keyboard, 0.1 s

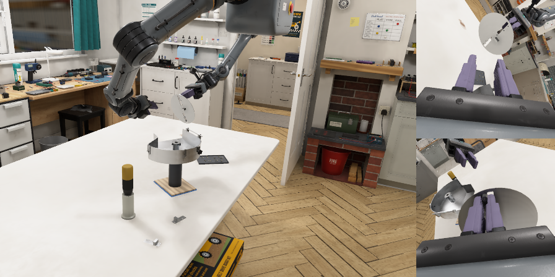R -99 356 1594, -60 27 -75, -72 22 66, 9. L -218 367 1384, 37 28 88, 74 -66 -11, 32. Base. Camera 652, 2 33 94, 100 -6 0

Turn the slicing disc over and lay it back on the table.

R> a15 r8 s14 k3 q2 x9 L> d8 r2 w11 i5 e1 j3
